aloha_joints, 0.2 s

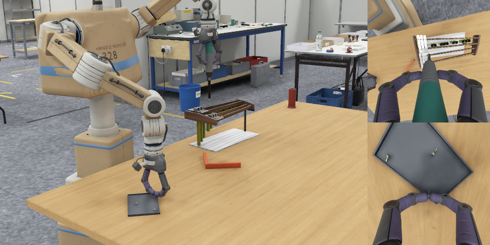R joints 75 34 -110 71 -59 -4 -32, 415 -331 6, 0 -1 -100, -95 33 0, 1, tips 0 -9 130, 0 9 131. L joints 133 25 -118 103 -73 35 50, 387 220 345, 1 0 -100, 42 91 0, 24, tips 0 22 131, 0 -19 131. Torso joints 543. Base. Camera 1088 -1554 640, -40 87 -27, 91 41 -3
[2.319, 0.429, -2.059, 1.799, -1.268, 0.604, 0.869, 0.19, 0.000, 0.022, 0.131, 0.000, -0.019, 0.131, 1.313, 0.586, -1.922, 1.233, -1.030, -0.062, -0.563, 0.01, 0.000, -0.009, 0.130, 0.000, 0.009, 0.131, 0.543, 0.000, 0.000, 0.000]

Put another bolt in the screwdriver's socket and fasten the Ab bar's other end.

[2.321, 0.428, -2.059, 1.797, -1.269, 0.607, 0.867, 0.07, 0.000, 0.009, 0.123, 0.000, 0.002, 0.118, 1.312, 0.585, -1.923, 1.232, -1.030, -0.062, -0.563, 0.00, 0.000, -0.010, 0.129, 0.000, 0.008, 0.130, 0.543, 0.000, 0.000, 0.000]
